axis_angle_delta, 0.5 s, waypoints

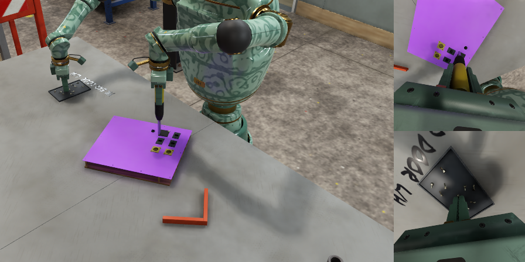R 472 -471 15, 1 0 -100, 51 86 1, 2. L 396 45 191, 2 0 -100, -69 -72 -2, 30. Base. Camera 1139 922 972, -57 -53 -63, -71 71 4

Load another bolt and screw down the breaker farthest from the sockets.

right position: 0.0 0.0 0.0; gripper: 0.0
left position: -0.2 0.1 -0.7; rotation: 0.14 -0.99 0.02 0.8; gripper: 2.0
base: 0.0 0.0 0.0
